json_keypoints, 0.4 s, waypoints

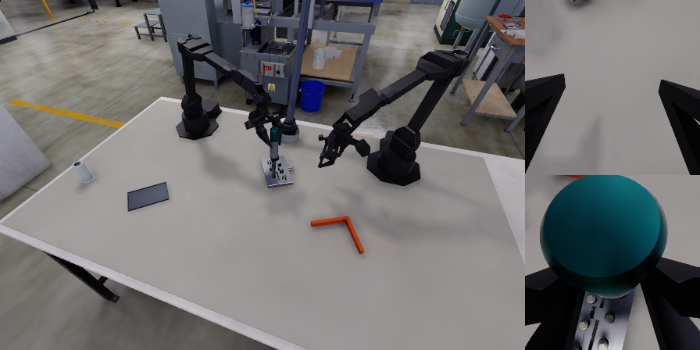R 294 21 188, 45 50 -74, 74 -67 0, 31. L 238 192 113, 1 -32 -95, -100 0 -1, 66. Camera 967 231 738, -66 -25 -71, -34 94 -2
{"right": {"points": [240.3, -38.6, 277.2, 275.4, 38.0, 188.1, 313.0, 3.9, 188.0]}, "left": {"points": [237.1, 230.3, 227.2, 195.1, 192.2, 113.1, 281.1, 192.5, 113.7]}}

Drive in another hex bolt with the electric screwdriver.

{"right": {"points": [240.3, -38.6, 276.5, 277.3, 36.2, 187.3, 311.2, 5.5, 187.3]}}
